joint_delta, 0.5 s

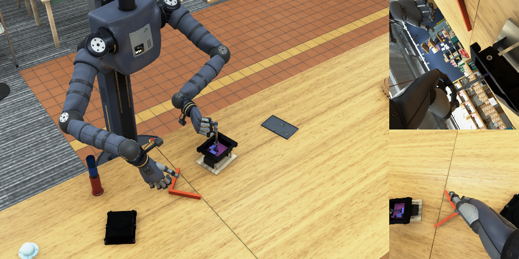R joints 41 54 -30 76 85 -83 46, 554 -344 136, -30 72 -62, 75 -23 -62, 0, tips 65 96 80, 23 80 105, 5 84 111, -13 79 106, -32 68 91. L joints 66 6 -100 91 -22 -77 16, 609 -71 178, 89 43 -12, -44 90 -2, 0, tips 18 -40 105, 19 -55 107, 6 -45 63, -10 -43 56, -22 -42 51. Torso joints 680. Base. Camera 1418 -1171 1415, -48 56 -67, 76 65 -1

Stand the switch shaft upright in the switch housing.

Rt500500500i500500500m500500500r500500500 L495497498489494505506500t502488493i504515487m500500500r500500500l500500500 B500500500
